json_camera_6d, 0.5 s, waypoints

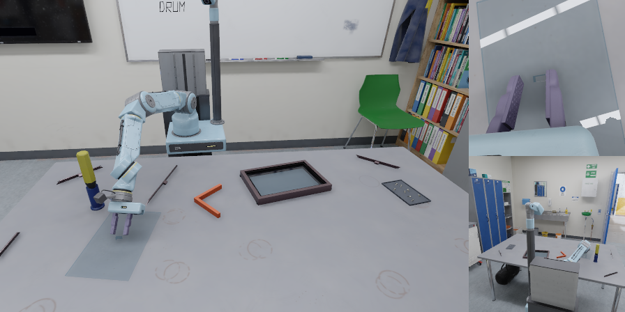R -370 231 873, -6 95 -31, -100 -4 8, 30. Base. Camera 1414, 0 -88 -48
{"arm": {"position": [-0.370, 0.231, 0.873], "rotation": [-0.062, -0.318, -0.946, -0.996, -0.038, 0.078], "gripper": 0.030}, "base": [0.000, 0.000, 0.000]}

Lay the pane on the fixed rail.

{"arm": {"position": [-0.369, 0.244, 0.876], "rotation": [-0.060, -0.320, -0.945, -0.996, -0.039, 0.077], "gripper": 0.030}, "base": [0.000, 0.000, 0.000]}
